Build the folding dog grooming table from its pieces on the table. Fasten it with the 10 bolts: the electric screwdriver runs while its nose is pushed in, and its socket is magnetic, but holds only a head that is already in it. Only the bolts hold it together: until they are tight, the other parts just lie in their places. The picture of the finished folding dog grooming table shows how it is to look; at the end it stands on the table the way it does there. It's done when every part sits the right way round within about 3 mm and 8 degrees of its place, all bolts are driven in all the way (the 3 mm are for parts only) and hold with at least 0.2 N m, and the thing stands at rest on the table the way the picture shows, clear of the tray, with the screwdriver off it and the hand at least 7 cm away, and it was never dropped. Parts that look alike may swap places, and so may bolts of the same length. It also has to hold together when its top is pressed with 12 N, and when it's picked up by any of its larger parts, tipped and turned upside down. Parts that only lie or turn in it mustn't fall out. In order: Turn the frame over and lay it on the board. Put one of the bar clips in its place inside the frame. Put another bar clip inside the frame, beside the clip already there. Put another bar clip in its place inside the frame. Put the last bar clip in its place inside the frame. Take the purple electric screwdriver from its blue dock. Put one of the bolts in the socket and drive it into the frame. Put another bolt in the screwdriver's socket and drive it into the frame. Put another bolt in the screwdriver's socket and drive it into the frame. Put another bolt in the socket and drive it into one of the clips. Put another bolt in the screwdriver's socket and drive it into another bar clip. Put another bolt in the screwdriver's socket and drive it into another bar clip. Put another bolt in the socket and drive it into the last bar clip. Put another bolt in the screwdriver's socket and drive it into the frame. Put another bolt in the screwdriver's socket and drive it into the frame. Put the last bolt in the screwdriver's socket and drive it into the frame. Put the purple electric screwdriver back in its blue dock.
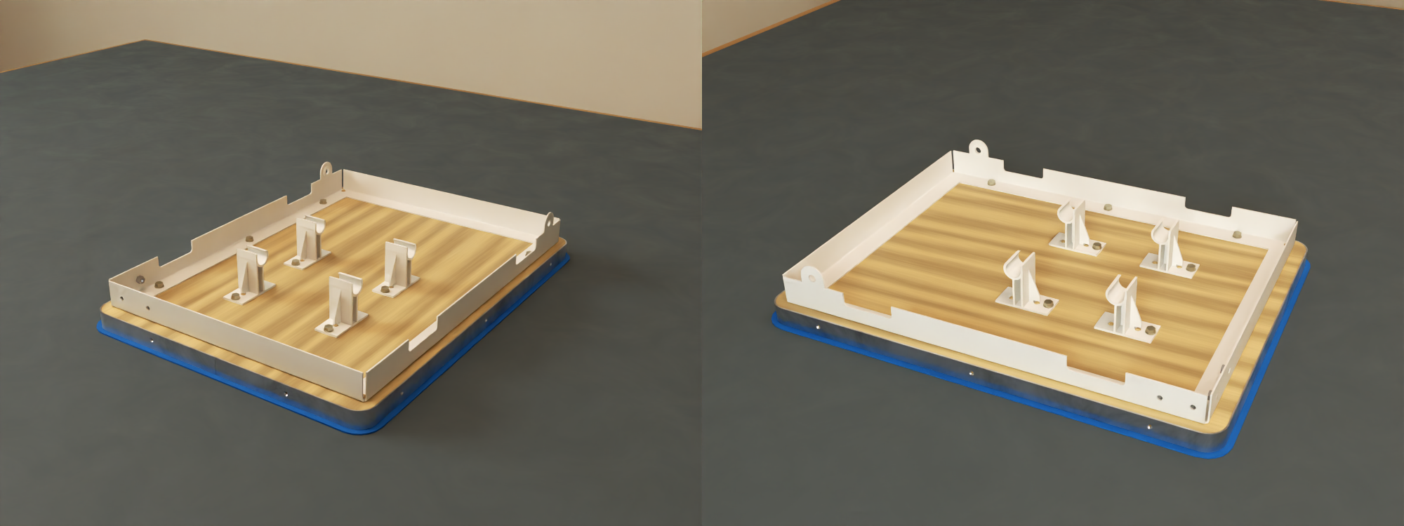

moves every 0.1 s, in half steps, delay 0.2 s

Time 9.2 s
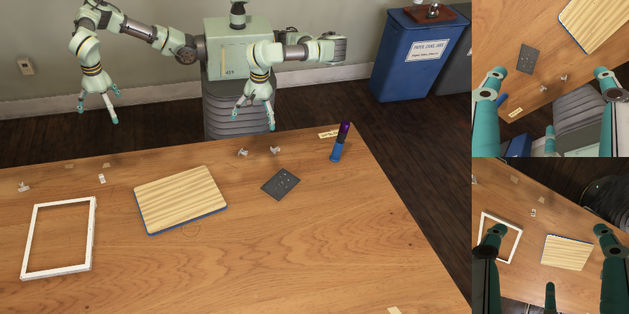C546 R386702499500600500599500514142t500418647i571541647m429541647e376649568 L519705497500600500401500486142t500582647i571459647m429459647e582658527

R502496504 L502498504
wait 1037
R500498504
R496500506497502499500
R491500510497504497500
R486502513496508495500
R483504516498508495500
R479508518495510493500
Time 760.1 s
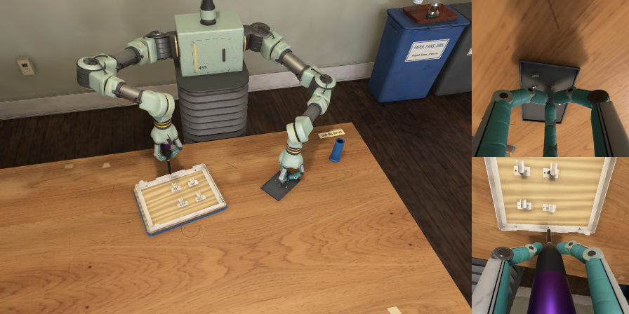C546 R436750489497600499400497504024t500478644i517509644m483509644e375680521 L554783488494599492599505490011t500514633i512493632m488493633e589717556

R502512504t502525486
R500514504t502525486
R498518505t502525486
R498516505t502525486
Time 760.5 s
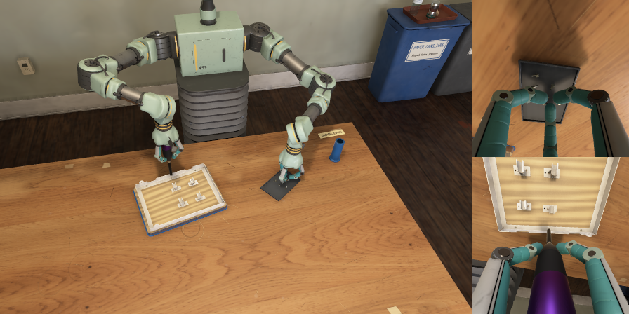C546 R437752489497600499400497504024t500478644i517509644m483509644e376681520 L554783488494599492599505490011t500514633i512493632m488493633e589717556

Rt502525486
Rt502525486
Rt502525486
Rt502525486
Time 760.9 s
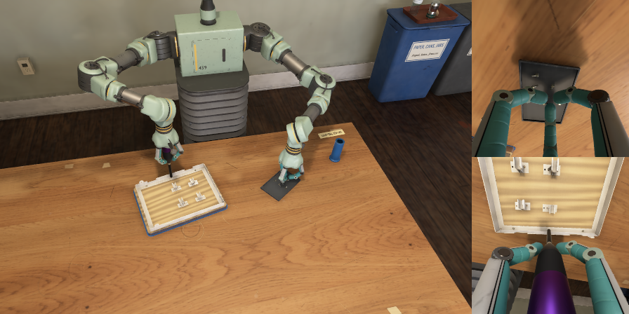C546 R436755489497600499400497505024t500478644i517509644m483509644e375683520 L554783488494599492599505490011t500514633i512493632m488493633e589717556

Rt502525486
Rt502525486
Rt502525486
Rt502525486
Rt502525486
Rt502525486m522486485
Rt502525485
Rt502525486
Rt502525486
R501498502t502525486
R501502502t502525486
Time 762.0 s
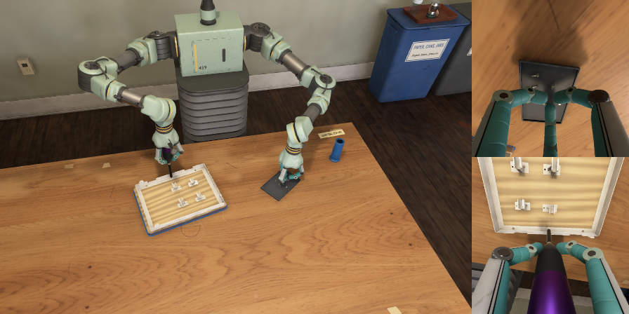C546 R436755489497600499400497505024t500478644i517509644m483509644e375683520 L554783488494599492599505490011t500514633i512493632m488493633e589717556

R501504502t502525486
R499502503t502525486
R499502503t502525486
R499502503t502525486
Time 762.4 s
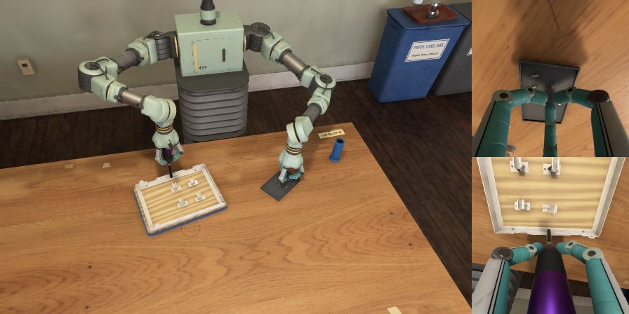C546 R436756489497600499400497504024t500478644i517509644m483509644e376683520 L554783488494599492599505490011t500514633i512493632m488493633e589717556

R499504503t502525485i469478472
Rt502525486
R499506503t502525486i469479473
Rt502525486
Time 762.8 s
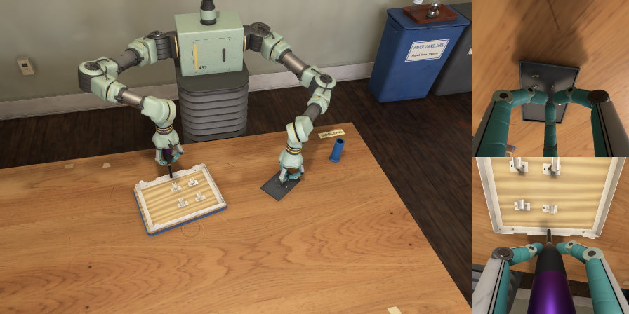C546 R436756489497600499400497504024t500478644i517509644m483509644e375684520 L554783488494599492599505490011t500514633i512493632m488493633e589717556

Rt502525486
R499504503t502525486
R499506503t502525486
Rt502525486
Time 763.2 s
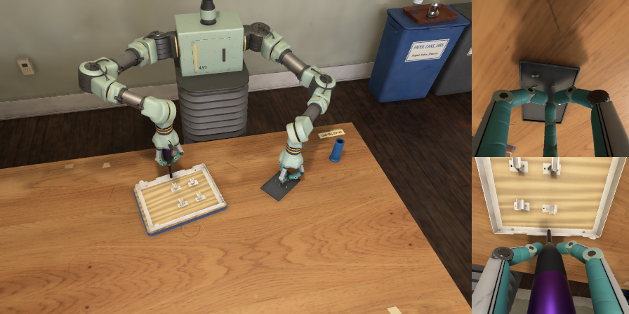C546 R436757489497600499400497504024t500478644i517509644m483509644e376684520 L554783488494599492599505490011t500514633i512493632m488493633e589717556

Rt502525486
Rt502525486
R499506503t502525486
Rt502525486
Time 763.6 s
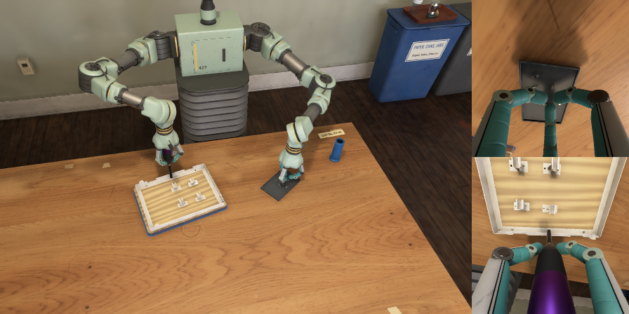C546 R436757489497600499400497504024t500479644i517509644m483509644e376684520 L554783488494599492599505490011t500514633i512493632m488493633e589717556

Rt502525486
Rt502525486i469478473
Rt502525486
R499506503t502525486
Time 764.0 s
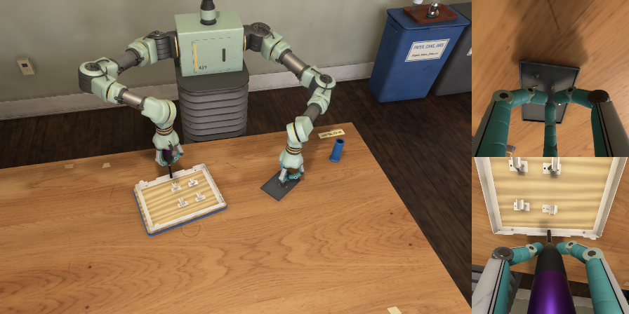C546 R436757489497600499400497504024t500479644i517509644m483509644e376684520 L554783488494599492599505490011t500514633i512493632m488493633e589717556

Rt502525486
Rt502525486
Rt502525486
R499506503t502525486
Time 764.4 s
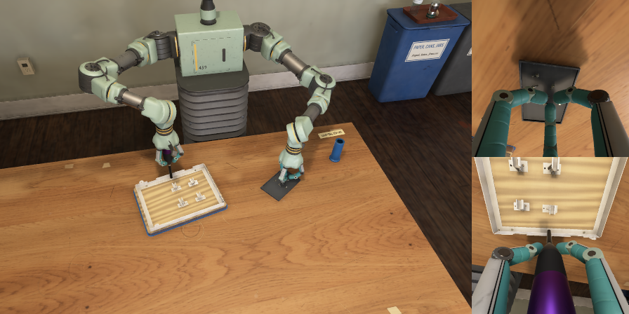C546 R436758489497600499400497504024t500479644i517509644m483509644e376684519 L554783488494599492599505490011t500514633i512493632m488493633e589717556

Rt502525486
Rt502525486
Rt502525486
R499506503t502525486
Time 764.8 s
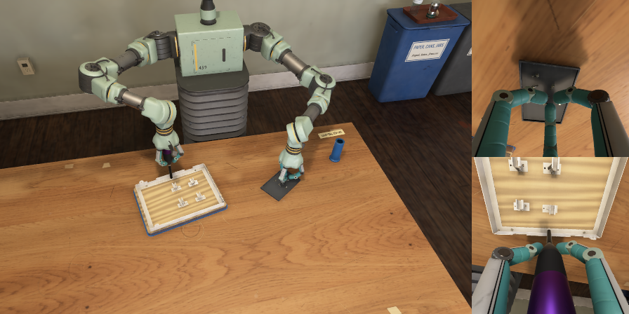C546 R436758489497600499400497504024t500479644i517509644m483509644e376684519 L554783488494599492599505490011t500514633i512493632m488493633e589717556

Rt502525486
Rt502525486
Rt502525486
Rt502525486
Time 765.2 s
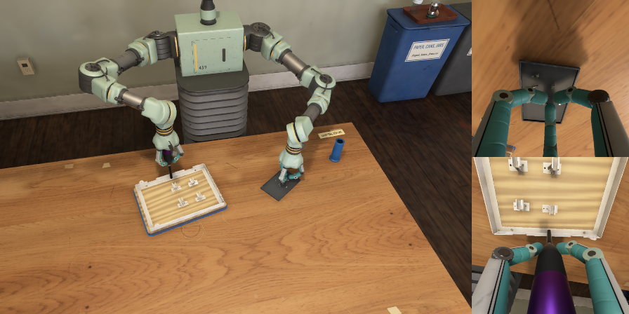C546 R436758489497600499400497504024t500479644i517509644m483509644e376685519 L554783488494599492599505490011t500514633i512493632m488493633e589717556

R499506503t502525486
Rt502525486
Rt502525486
Rt502525486
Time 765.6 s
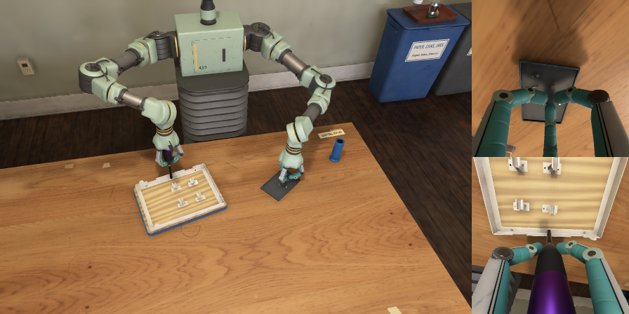C546 R436758489497600499400497504024t500479644i517509644m483509644e376685519 L554783488494599492599505490011t500514633i512493632m488493633e589717556

Rt502525486
Rt502525486i470480475
Rt502525486i469479474
Rt502525486i469479473
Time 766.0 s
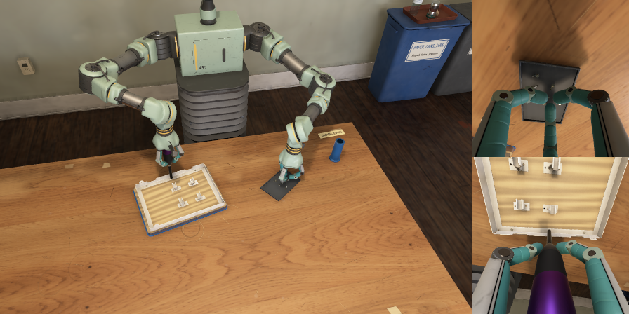C546 R436758489497600499400497504024t500479644i517509644m483509644e376685519 L554783488494599492599505490011t500514633i512493632m488493633e589717556

Rt502525486e498532496
Rt502525486
Rt502525486
Rt502525486
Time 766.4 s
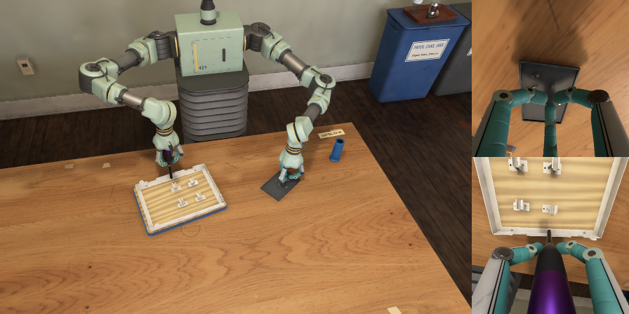C546 R436758489497600499400497504024t500479644i517509644m483509644e376685519 L554783488494599492599505490011t500514633i512493632m488493633e589717556

Rt502525486
Rt502525485
Rt502525485
Rt502525486
Rt502525485
Rt502525485
Rt502525485
Rt502525486
Rt502525486
Rt502525486
Rt502525485
Rt502525485
Rt502525486
Rt502525486
Rt502525486
Rt502525486
Rt502525486
Rt502525486m523486484
Rt502525486
Rt502525486
Rt502525486
Rt502525486
Rt502525486
Rt502525486
Rt502525486
Rt502525486
Rt502525486
Rt502525486
Rt502525486m522485484
Rt502525486
Rt502525486
Rt502525486
Rt502525486
Rt502525486
R499502503t502525486
R497496503t502525486 L499498503
R497488503t502525486 L499500503
R499476503t502525486 L499504503
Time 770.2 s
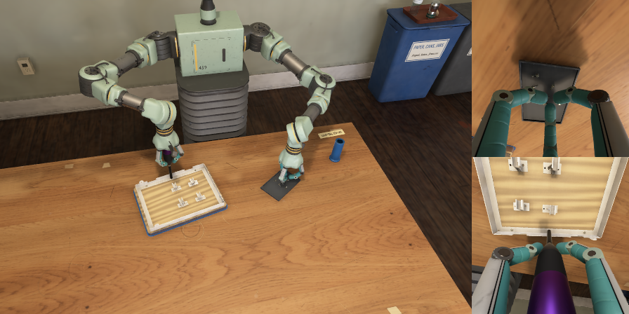C546 R436758489497600499400497504024t500479644i517509644m483509644e375688519 L554783488494599492599505490011t500514633i512493632m488493633e589717556

R499464503t502525486 L501506502
R500444500t502525485i468479472 L502508504
R500444500t502525485 L502508504
R502454499t502525485 L502508504
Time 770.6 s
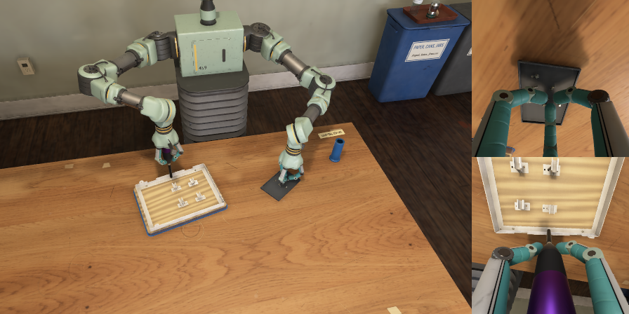C546 R436754489497600499400497504024t500478645i517509644m483509644e375686520 L554784488494599492599505490011t500514633i512493632m488493633e589718556

R502470499t502525485 L501508502
Rt502525485 L500510500
Rt502525485 L498510501
Rt502525485 L499512503
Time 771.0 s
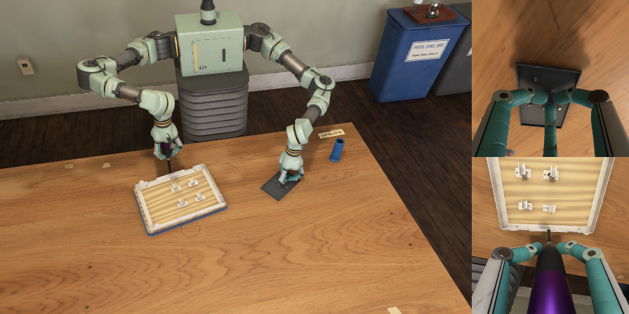C546 R436748489497600499400497505024t500478645i517509644m483509644e375682520 L554786488494599492599505490011t500514633i512493632m488493633e589719557

Rt502525485 L501510502
Rt502525485 L501512502
Rt502525485 L500510500
Rt502525485
